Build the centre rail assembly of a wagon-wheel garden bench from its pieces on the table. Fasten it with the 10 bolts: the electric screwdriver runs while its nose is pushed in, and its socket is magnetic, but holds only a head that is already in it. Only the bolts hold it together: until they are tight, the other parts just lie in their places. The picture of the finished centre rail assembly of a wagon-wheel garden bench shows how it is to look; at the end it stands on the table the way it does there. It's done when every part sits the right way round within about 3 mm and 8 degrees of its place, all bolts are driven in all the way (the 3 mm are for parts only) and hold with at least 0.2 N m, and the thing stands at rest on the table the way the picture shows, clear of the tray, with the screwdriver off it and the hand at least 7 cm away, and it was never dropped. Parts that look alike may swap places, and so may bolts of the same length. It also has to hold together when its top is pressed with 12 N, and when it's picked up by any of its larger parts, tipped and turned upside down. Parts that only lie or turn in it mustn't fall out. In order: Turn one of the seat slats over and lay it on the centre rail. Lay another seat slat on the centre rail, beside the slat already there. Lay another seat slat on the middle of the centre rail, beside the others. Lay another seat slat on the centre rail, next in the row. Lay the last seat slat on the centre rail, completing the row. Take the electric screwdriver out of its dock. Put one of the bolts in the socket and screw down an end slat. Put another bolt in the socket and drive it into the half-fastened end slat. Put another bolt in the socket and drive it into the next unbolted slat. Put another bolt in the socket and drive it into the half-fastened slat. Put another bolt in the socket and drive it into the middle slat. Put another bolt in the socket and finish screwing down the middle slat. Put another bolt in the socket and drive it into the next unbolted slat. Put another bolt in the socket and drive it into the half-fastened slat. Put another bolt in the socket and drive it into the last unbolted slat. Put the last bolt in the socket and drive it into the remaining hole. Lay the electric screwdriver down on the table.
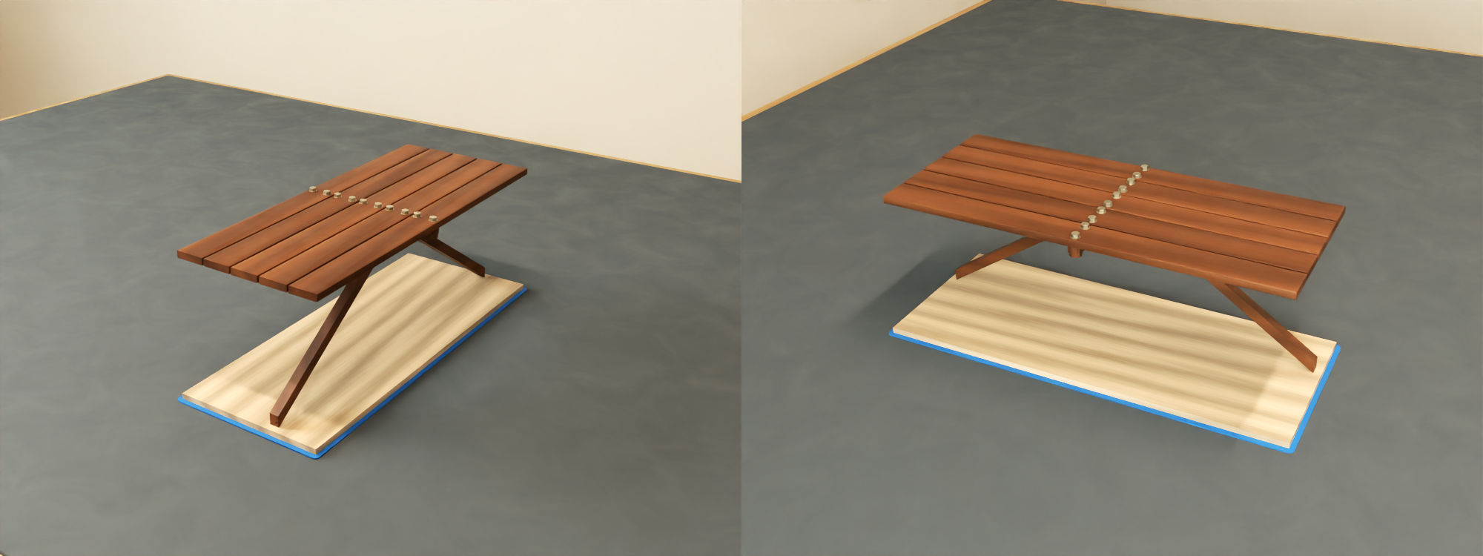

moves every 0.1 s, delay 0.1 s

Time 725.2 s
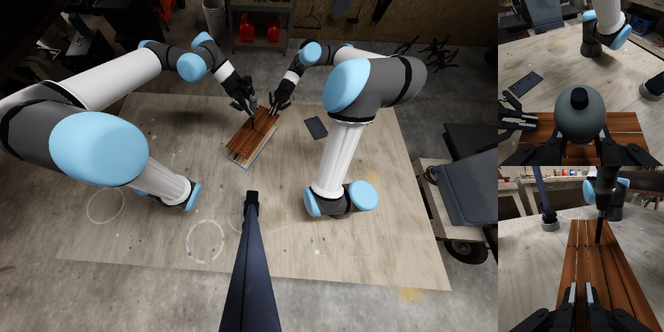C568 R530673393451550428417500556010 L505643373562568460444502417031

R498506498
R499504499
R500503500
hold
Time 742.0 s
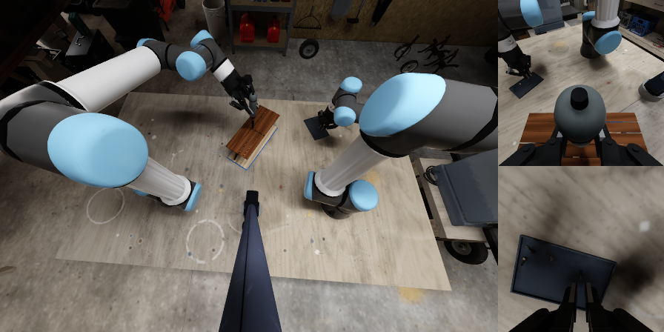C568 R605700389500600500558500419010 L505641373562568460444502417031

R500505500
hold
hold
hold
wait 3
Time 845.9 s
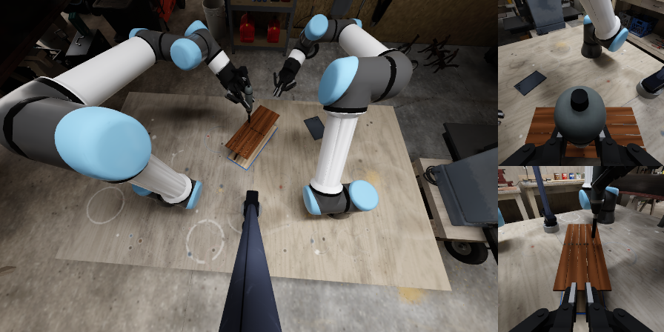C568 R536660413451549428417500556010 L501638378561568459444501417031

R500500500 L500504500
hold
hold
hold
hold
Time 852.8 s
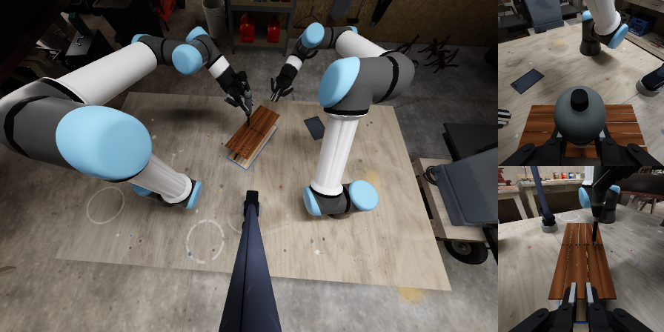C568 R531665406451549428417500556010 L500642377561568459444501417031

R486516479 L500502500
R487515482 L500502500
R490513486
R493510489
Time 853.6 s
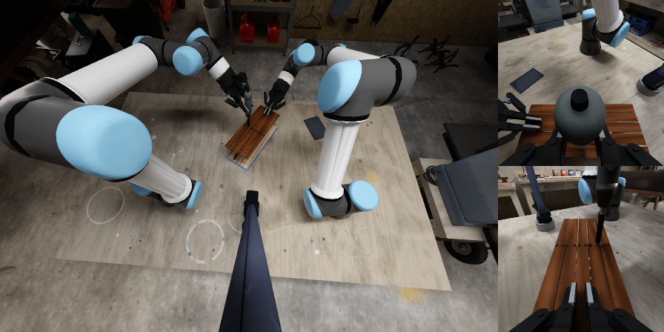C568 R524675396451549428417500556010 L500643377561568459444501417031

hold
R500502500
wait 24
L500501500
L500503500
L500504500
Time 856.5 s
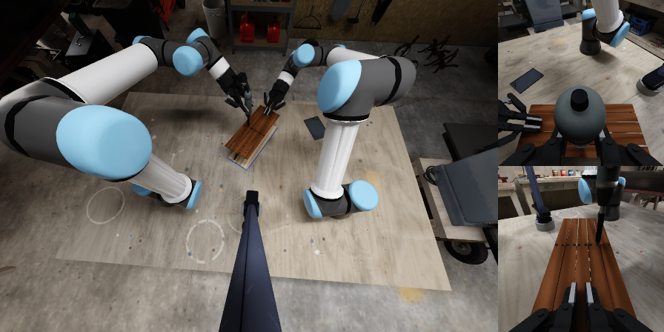C568 R524675396451549428417500556010 L500643377561568459444501417031

L500503500
L499503500
L500504500
hold
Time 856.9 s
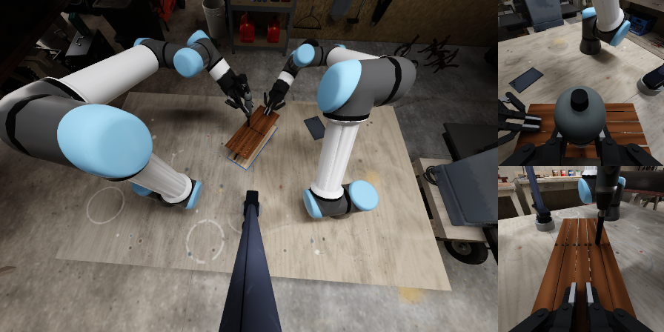C568 R524675396451549428417500556010 L500644377561568459444501417031

hold
hold
L500503499
hold
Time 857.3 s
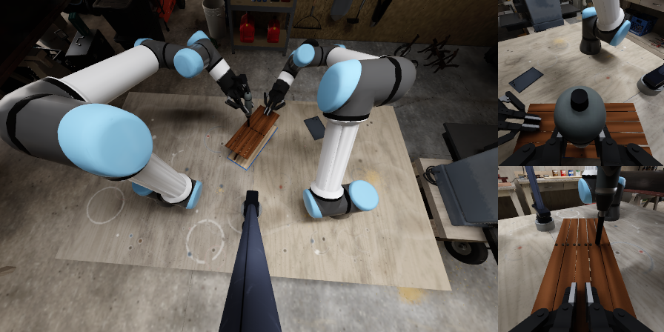C568 R524675396451549428417500556010 L500644377561568459444501417031

L500503500
L500503500
hold
L500503499
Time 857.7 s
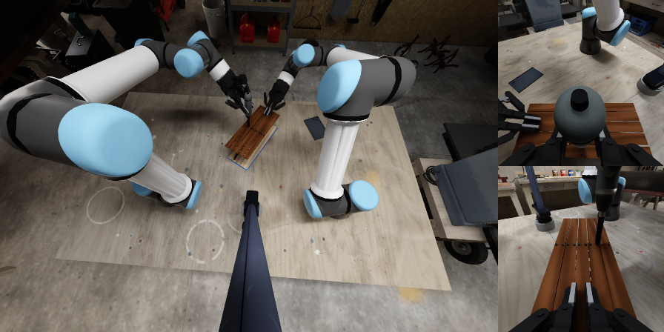C568 R524675396451549428417500556010 L500645377561567459444500417031

hold
L500503500
hold
L500503500
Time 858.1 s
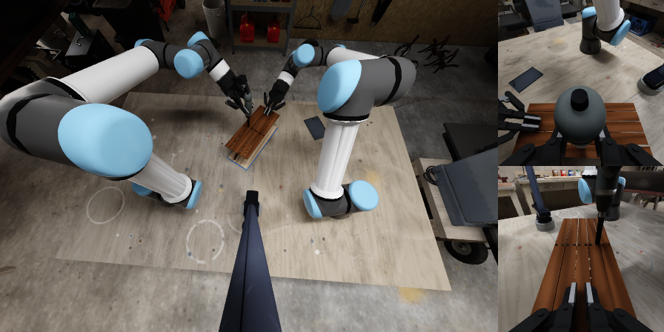C568 R524675396451549428417500556010 L500645377561568459444500417031

hold
hold
L500503499
L500504499
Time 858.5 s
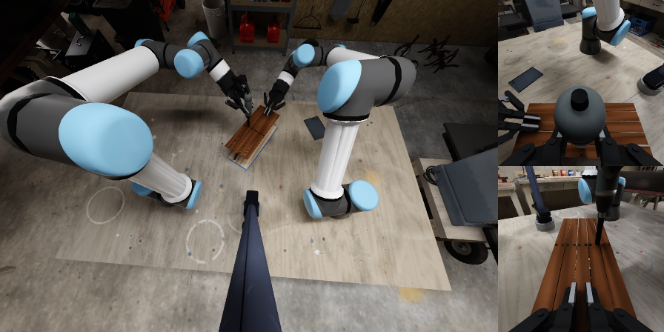C568 R524675396451549428417500556010 L500645377561567459444500417031

L500503500
L500503500
hold
hold
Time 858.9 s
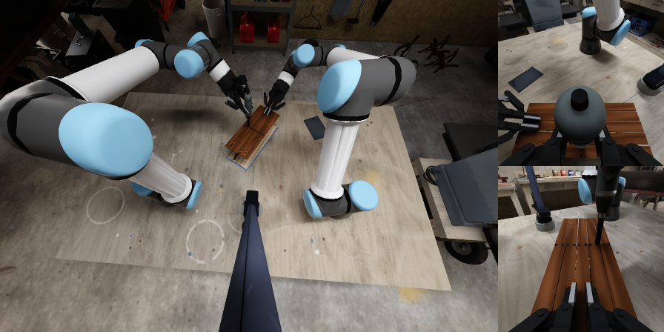C568 R524675396451549428417500556010 L500645377561567459444500417031

L500503500
hold
L500504499
hold
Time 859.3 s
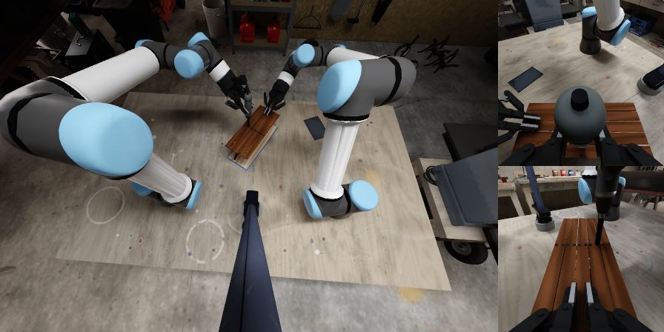C568 R524675396451549428417500556010 L500646377561567459444500417031

L500503500
hold
hold
hold
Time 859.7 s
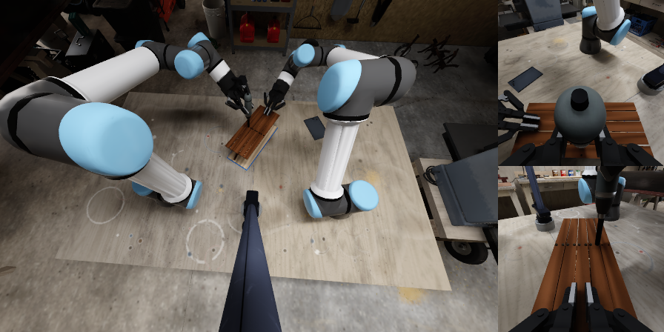C568 R524675396451549428417500556010 L500646377561567459444500417031

hold
hold
hold
L500503500
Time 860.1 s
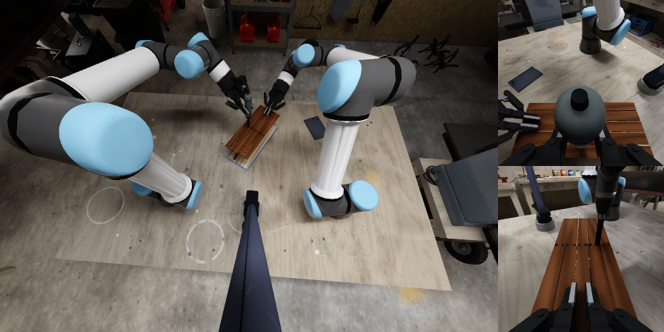C568 R524675396451549428417500556010 L500646377561567458444500417031

L500504499
hold
hold
hold
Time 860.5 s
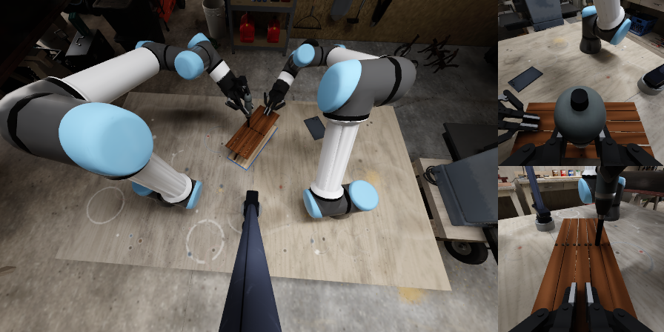C568 R524675396451549428417500556010 L500646377561568459444500417031

hold
L500503500
hold
hold
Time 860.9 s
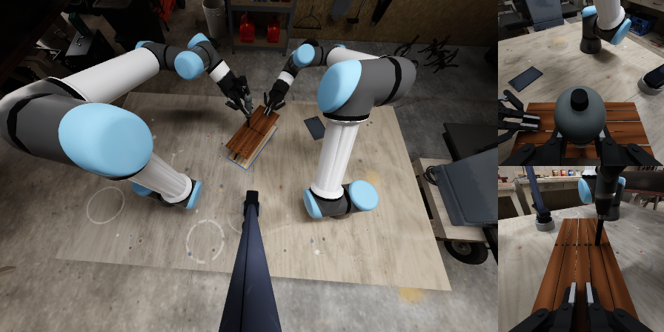C568 R524675396451549428417500556010 L500646377561568459444500417031

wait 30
L500501500
L500499500
L500497500
L500496500
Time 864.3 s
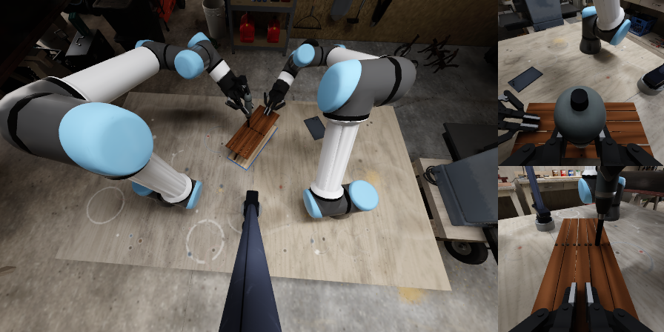C568 R524675396451549428417500556010 L500646377561567459444500417031

L500493500
L500491500
L500491500
R500501501 L500492500
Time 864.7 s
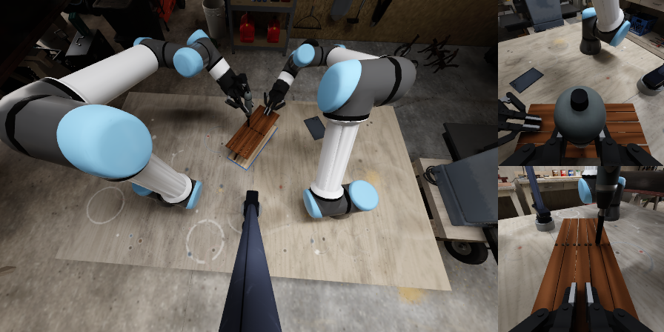C568 R524675396451549428417500556010 L500643377561568459444501417031

R502497503
R504493506500500500500
R506488509
R510486512
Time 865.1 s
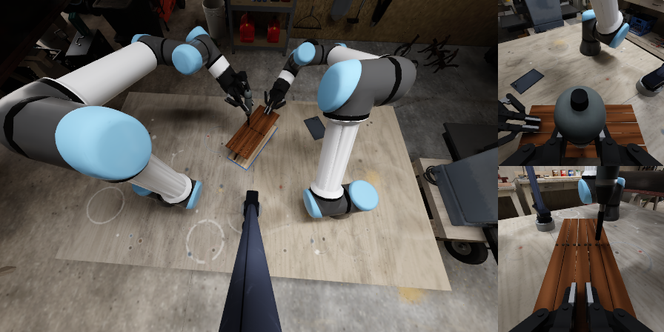C568 R525673398451549428417500556010 L500641377561568459444501417031

R516485513502499499500
R523487511505498498500
R530492507510497496500
R535498503513496494500
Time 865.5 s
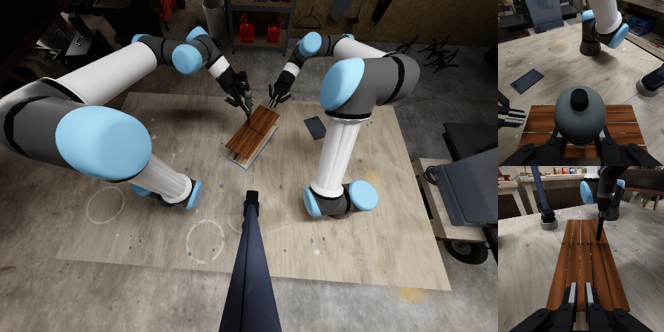C568 R534667403453554430416499555010 L500641377561568459444501417031

R538502499514495493500
R539503498515494493500
R540503498516494493500
R539503499516494493500
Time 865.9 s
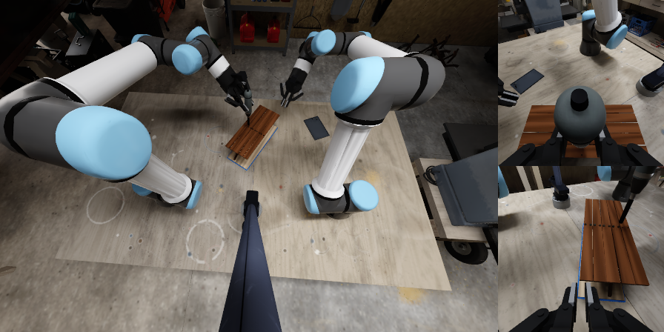C568 R550668403464572440412496548010 L500641377561568459444501417031

R539503499516495493500
R539503499516495492500
R539503499515494492500
R540503499516494492500
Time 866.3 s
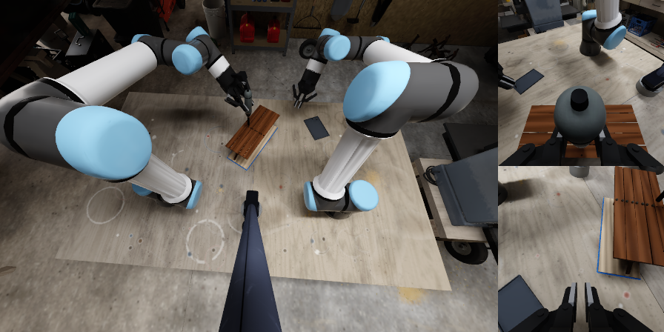C568 R567669402476587456409494540010 L500641377561568459444501417031

R539503499516495492500
R539502498516495492500
R539502498516494493500
R538502499515494493500
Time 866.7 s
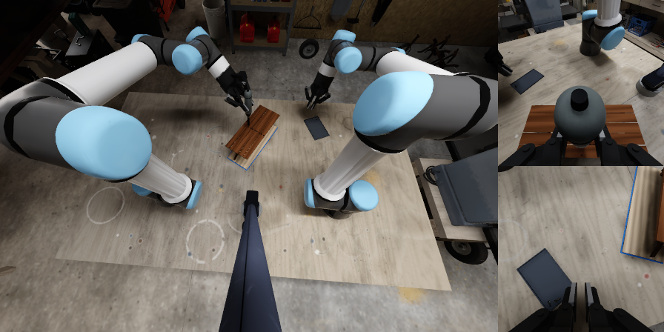C568 R584670402487596476405496532010 L500641377561568459444501417031

R538504499515495492500
R535508499514496493500
R526515499511497495500
R516521499507498496500
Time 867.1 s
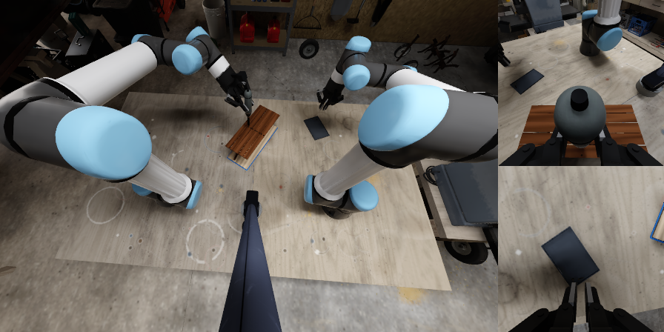C568 R600673401497600495403499525010 L500641377561568459444501417031

R507523499
R502521500501499499500
R500516500
R499510500
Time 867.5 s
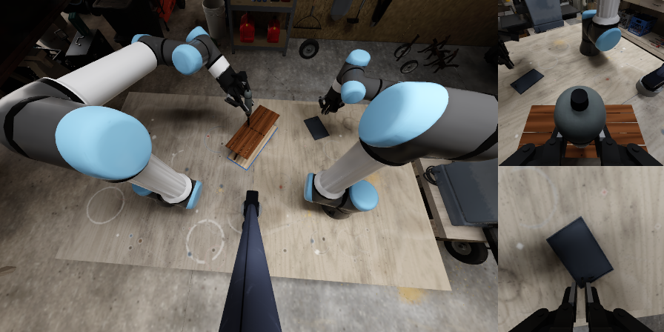C568 R603682401500600499403500523010 L500641376561568459444501417031

R499505500
hold
hold
hold
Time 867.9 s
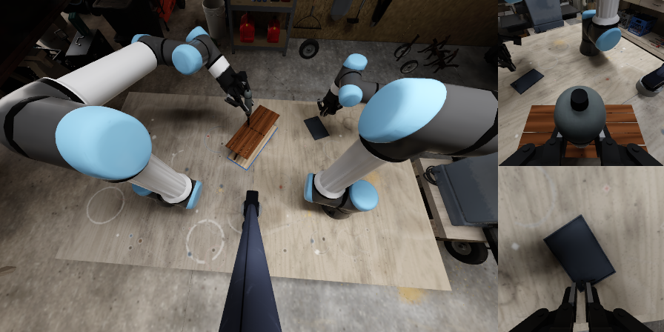C568 R603684401500600499403500523010 L500641377561568459444501417031

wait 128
R500501501500499500490
R501503504500498500500
R501506508500496500500
R501510512500495500500
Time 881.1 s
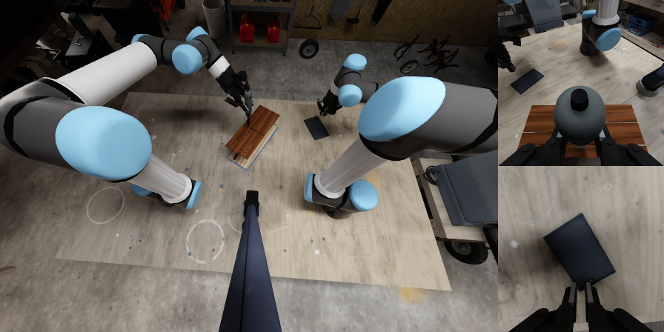C568 R603685403500600499402500520000 L500641377561568459444501417031

R502513516500493500500
R503517520501491500500
R503520521501490500500
R502523518500491500500
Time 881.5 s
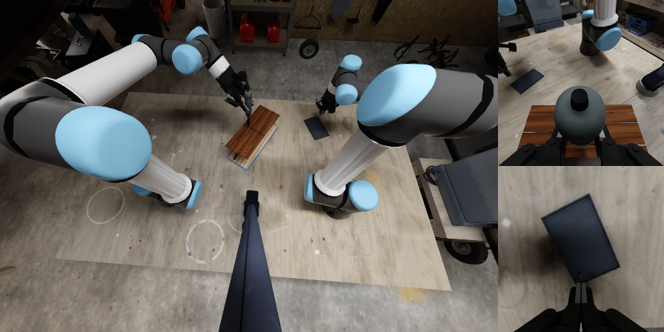C568 R604691410500600499400500509000 L500641377561568459444501417031

R501522513501494500500
R501522506
R500517501
R500512499
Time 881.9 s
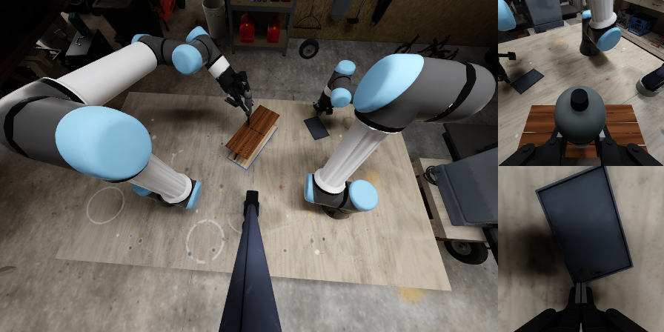C568 R604701414500600500400500502000 L500641377561568459444501417031

R500507500
hold
hold
hold
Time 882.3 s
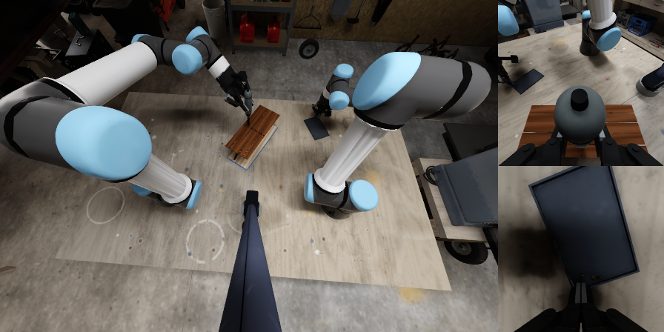C568 R604703414500600500400500502000 L500641377561568459444501417031

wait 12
R500501500
R500503500
R500504500
R500503500
R500502499
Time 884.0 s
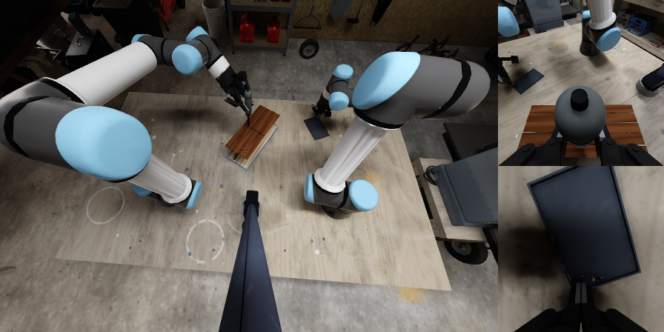C568 R604704414500600500400500502000 L500641377561568459444501417031

R500501496
R500500494
R500499494
R500500494
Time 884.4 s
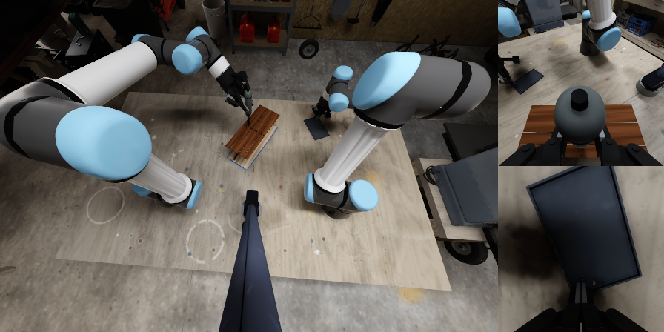C568 R604704412500600500400500502000 L500641377561568459444501417031

R500500494
R500500494
R500500493
R500500493
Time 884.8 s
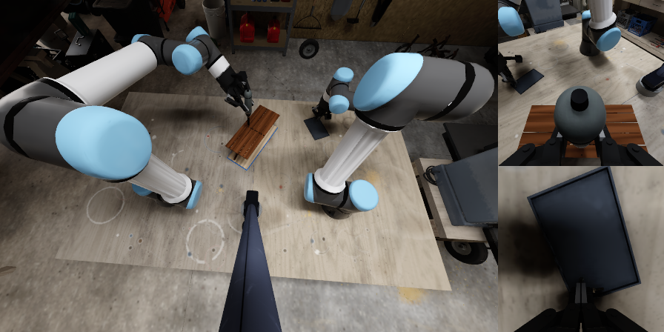C568 R604704410500600500400500502000 L500641377561568459444501417031

R500500494
R499500494
R499500493
R500500493
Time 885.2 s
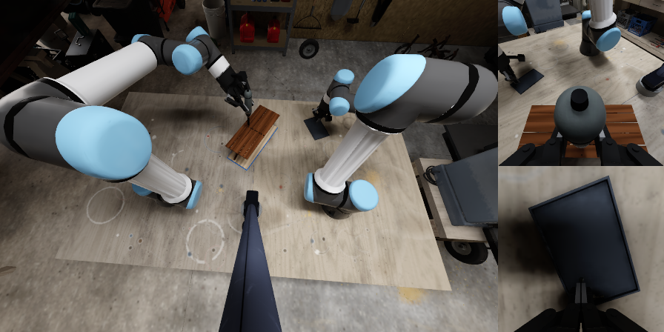C568 R604704407500600500400500502000 L500641377561568459444501417031

R500500494
R500499495
R500495497
R500493500
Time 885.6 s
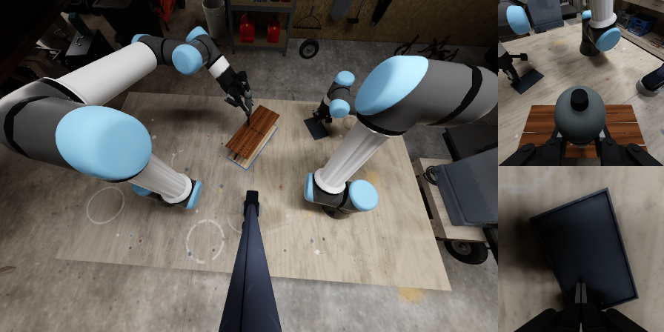C568 R604704404500600500400500502000 L500641377561568459444501417031

R500495501
hold
hold
hold
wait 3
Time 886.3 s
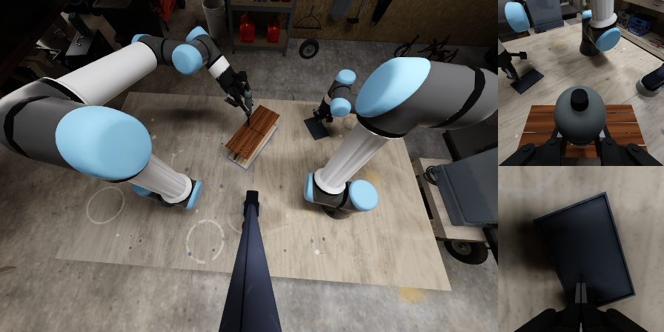C568 R604702405500600500400500502000 L500641377561568459444501417031

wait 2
R500498500
R500493500
R500487500500500500514
R500481501500500500510
hold
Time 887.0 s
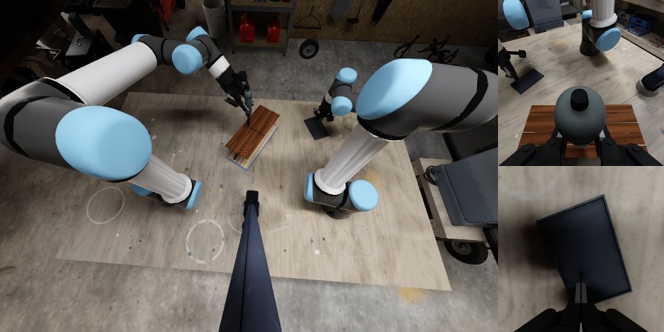C568 R604699404500600500400500502009 L500641377561568459444501417031

R500503501
R500515500499500500500
R500514500
R500509500
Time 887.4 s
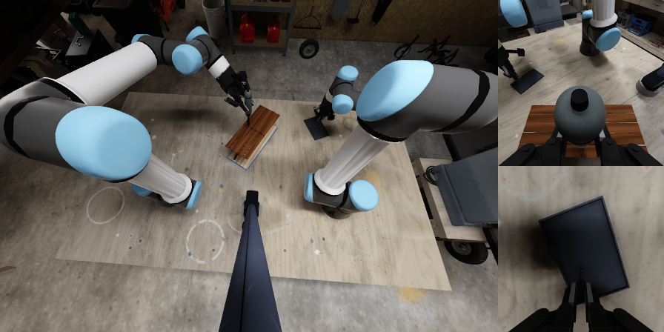C568 R604699405500600500400500502010 L500641376561568459444501417031

hold
R500501500
hold
hold
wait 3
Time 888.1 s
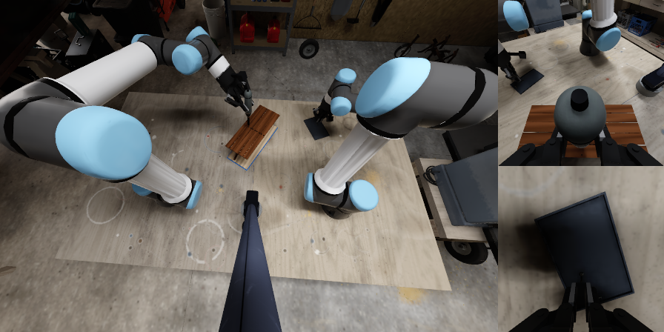C568 R604702405500600500400500502010 L500641377561568459444501417031

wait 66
R500501500
R500502500
R500504500
R500505499
R499506499
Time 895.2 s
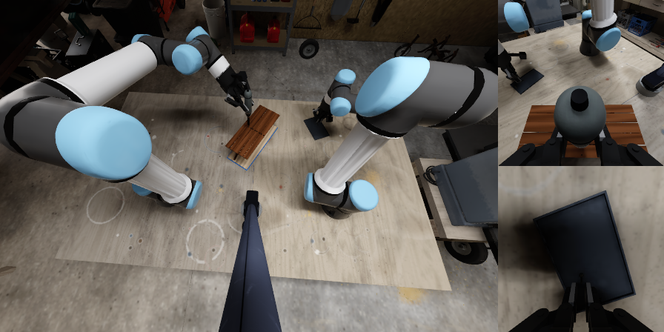C568 R604703405500600500400500502010 L500641377561568459444501417031

R500506500
R500506500
R500505500
hold
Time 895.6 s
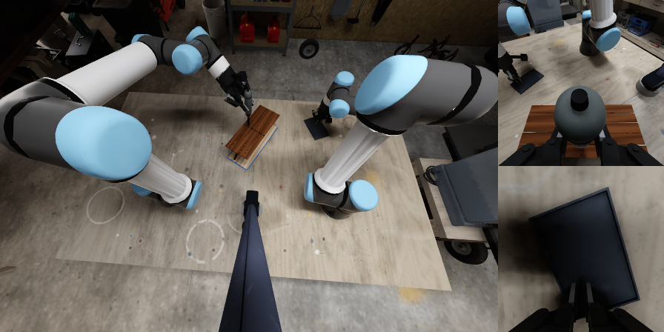C568 R604706405500600500400500502010 L500641377561568459444501417031

R500501500500499500490
hold
hold
hold
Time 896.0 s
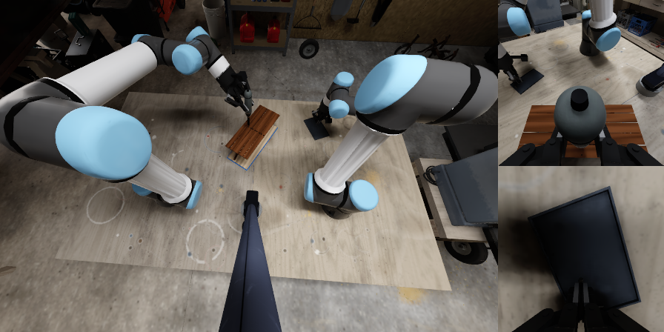C568 R604706405500600500400500501002 L500641377561568459444501417031

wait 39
R500500500
R500497500 L500496500
R500492500 L501492500501499500500
R500484500 L506491501501498500500
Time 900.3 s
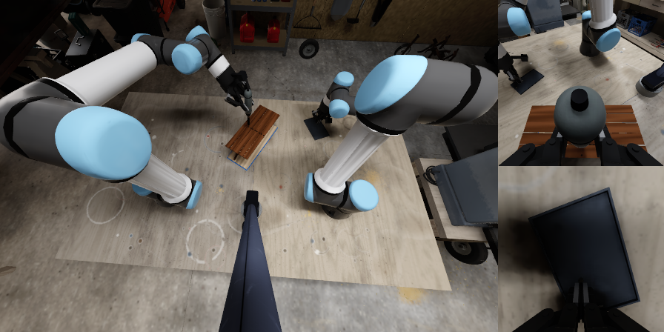C568 R604704405500600500400500501002 L500640376561568460444501417031

R500479500 L514493502500497500500
R500472501 L522493504500495500500
R500467501499500500500 L528493505500492499500
R497464499493504504500 L534492506500490499500
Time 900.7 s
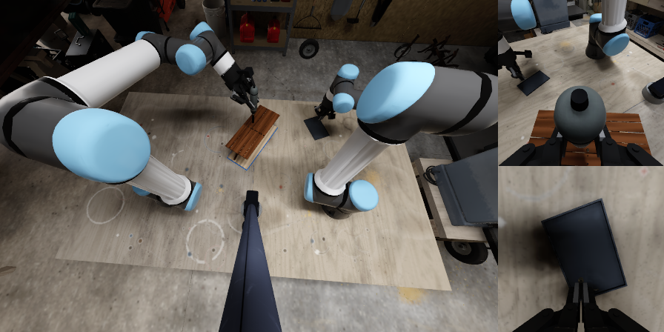C568 R604694405500600500400500501002 L508637378563568463449501414031

R492464497485510509500 L540491507500490499500
R488471495478515513500 L544490509501489499500
R486483493474518516500 L546491509501487499500
R485491493473519518500 L546491508501487499500
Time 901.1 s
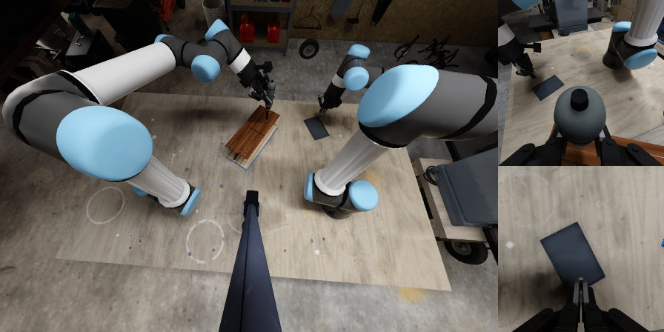C568 R600681403485597479402489519002 L525634381568568473462501407031

R485492494473520518500 L547490508501487499500
R485492494472520518500 L546490509501487498500
R485492494472519518500 L545490510501488498500
R485492495473519518500 L544490510500488499500
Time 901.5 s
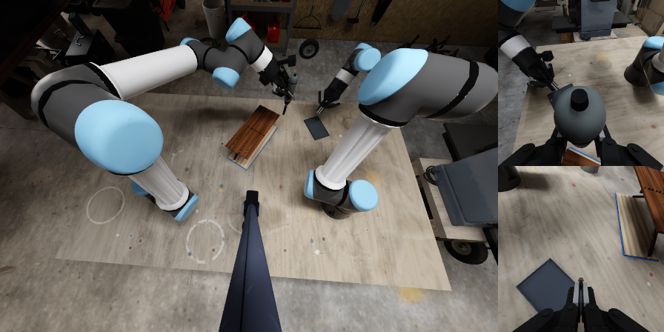C568 R593677400449571452419480556002 L548630385572568487482501402031

R485491495473520518500 L544491509500488499500
R486491495473520518500 L540495509501490499500
R485492496474519518500 L535499509501492498500
R484494495476517516500 L526504508501495498500
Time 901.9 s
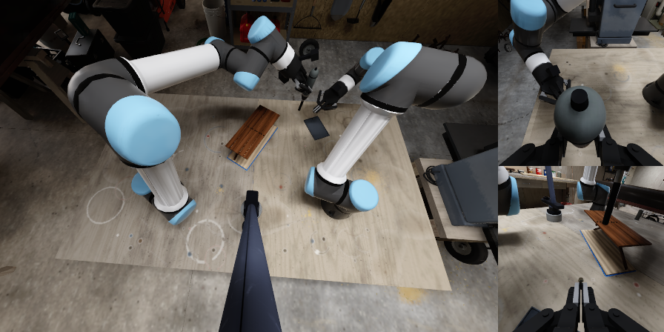C568 R587673398424541449440488579002 L564628388573568497494501400031

R482496494480514513500 L517509506
R480499492488510508500 L511509505
R479502491495504504500 L507508505
R482503492
